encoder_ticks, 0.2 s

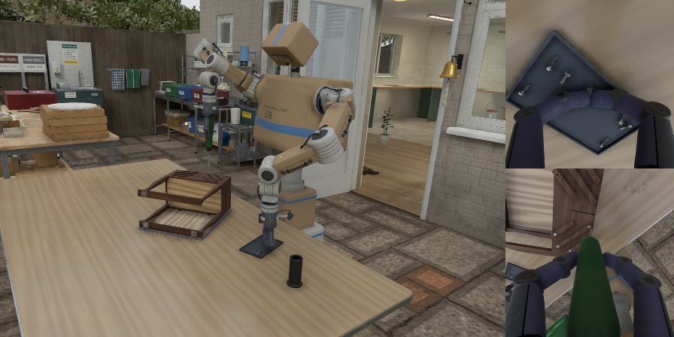R joints 129 18 -111 112 -69 30 -42, 343 -156 328, 0 -1 -100, -70 -71 1, 23, tips 0 -19 145, 0 20 146. L joints 67 37 -103 89 -62 -19 26, 344 282 -1, 0 0 -100, 42 91 0, 0, tips 0 8 128, 0 -7 128. Torso joints 554. Base. Camera 1124 1257 654, -56 -78 -28, -82 57 4
3512,2249,784,3321,1264,2393,1567,23,0,-19,145,0,20,146,2807,2465,877,3064,1342,1833,2339,0,0,8,128,0,-7,128,554,0,0,2048

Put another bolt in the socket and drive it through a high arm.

3513,2248,784,3319,1263,2395,1566,7,0,9,132,0,-21,123,2806,2465,877,3062,1343,1836,2336,0,0,7,128,0,-4,127,554,0,0,2048
